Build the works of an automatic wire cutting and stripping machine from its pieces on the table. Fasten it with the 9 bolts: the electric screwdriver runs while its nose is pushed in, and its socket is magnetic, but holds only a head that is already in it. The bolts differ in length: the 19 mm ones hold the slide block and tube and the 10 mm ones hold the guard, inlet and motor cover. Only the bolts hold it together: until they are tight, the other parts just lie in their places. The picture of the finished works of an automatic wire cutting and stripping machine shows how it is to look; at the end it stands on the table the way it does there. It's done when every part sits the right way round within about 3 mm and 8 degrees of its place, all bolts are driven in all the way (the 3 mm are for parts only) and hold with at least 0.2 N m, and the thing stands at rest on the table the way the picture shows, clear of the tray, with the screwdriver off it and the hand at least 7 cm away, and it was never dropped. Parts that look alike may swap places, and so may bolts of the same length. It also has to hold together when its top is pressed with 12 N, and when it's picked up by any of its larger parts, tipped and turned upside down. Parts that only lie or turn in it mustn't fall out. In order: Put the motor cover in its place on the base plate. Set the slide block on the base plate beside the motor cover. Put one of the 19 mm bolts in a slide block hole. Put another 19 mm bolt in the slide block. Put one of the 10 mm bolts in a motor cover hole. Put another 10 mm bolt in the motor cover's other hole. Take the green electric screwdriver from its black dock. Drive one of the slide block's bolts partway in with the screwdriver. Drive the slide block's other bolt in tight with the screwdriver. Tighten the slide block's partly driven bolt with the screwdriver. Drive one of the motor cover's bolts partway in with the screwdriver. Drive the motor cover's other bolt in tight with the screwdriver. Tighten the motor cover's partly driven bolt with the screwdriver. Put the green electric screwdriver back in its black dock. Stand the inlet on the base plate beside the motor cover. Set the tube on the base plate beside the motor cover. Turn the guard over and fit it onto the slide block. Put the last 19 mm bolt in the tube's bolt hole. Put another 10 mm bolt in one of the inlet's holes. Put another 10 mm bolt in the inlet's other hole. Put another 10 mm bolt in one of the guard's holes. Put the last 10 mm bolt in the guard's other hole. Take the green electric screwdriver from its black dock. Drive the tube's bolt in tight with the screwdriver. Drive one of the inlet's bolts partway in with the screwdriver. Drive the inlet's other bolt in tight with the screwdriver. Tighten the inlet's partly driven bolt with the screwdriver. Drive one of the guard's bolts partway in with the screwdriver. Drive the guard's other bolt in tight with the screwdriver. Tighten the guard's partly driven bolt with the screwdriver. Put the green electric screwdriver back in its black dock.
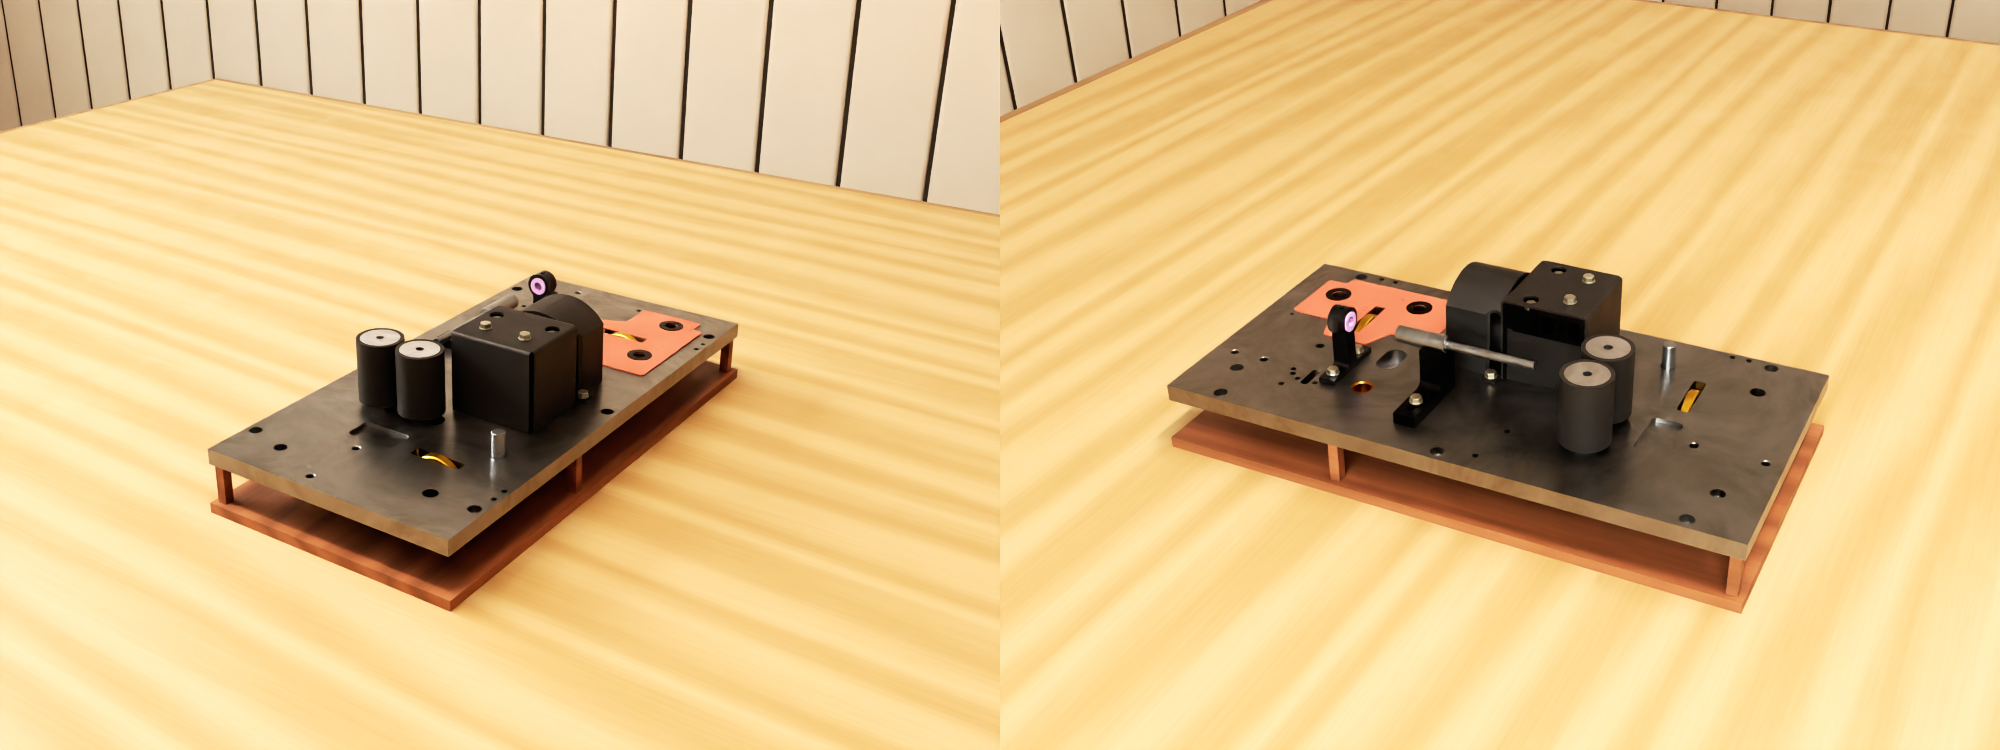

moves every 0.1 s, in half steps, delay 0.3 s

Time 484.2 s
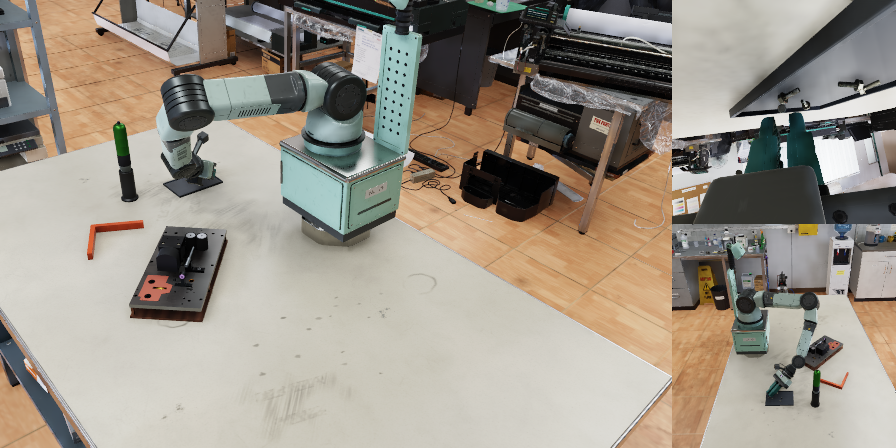C533 R417729668519557580403500523011e427633572

R500508500
R500508500
R500500500
hold
hold
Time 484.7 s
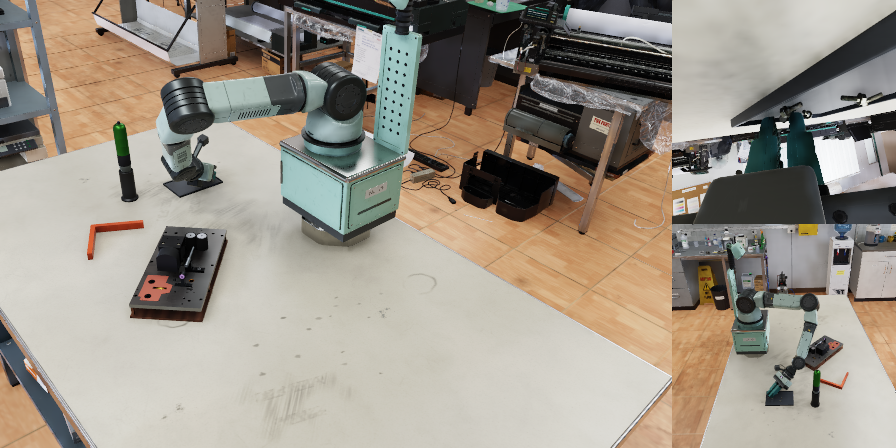C533 R417730668519557580403500524011e427635572

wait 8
R500500500500500500489
hold
hold
hold
hold
hold
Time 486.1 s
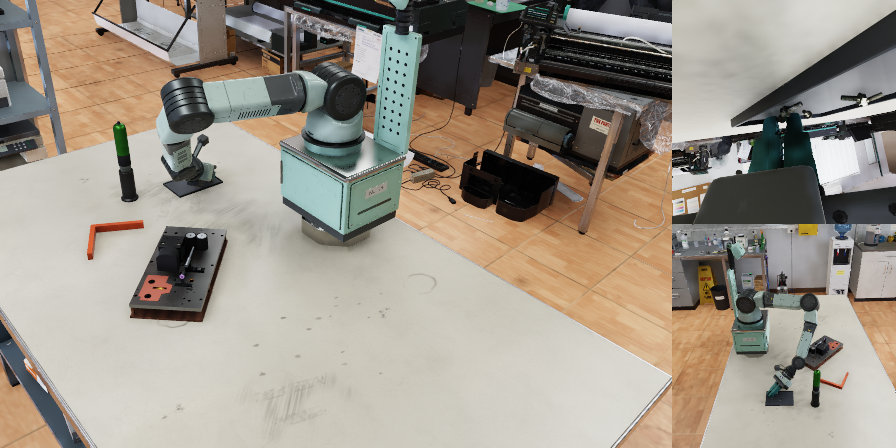C533 R417730668519557580403500523006e427635572

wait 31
R500498500
R500494500
R500484500
R498470499
R495458494499500504500
R491448482499502510500
R486442464498502518500
